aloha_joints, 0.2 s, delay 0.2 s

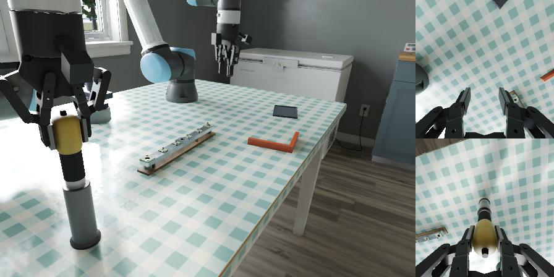R joints -13 -7 119 110 90 2, 483 -385 197, -4 0 -100, -26 -97 1, 36. L joints -3 -26 134 108 90 -123, 351 300 185, 1 0 -100, 86 -50 0, 51. Camera 843 -585 342, -49 78 -39, 84 54 3
[-0.046, -0.462, 2.338, 1.879, 1.573, -2.145, 0.59, -0.234, -0.125, 2.072, 1.911, 1.578, 0.028, 0.42]

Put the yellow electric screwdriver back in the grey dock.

[-0.046, -0.463, 2.338, 1.879, 1.573, -2.144, 0.59, -0.237, -0.125, 2.072, 1.911, 1.579, 0.026, 0.62]
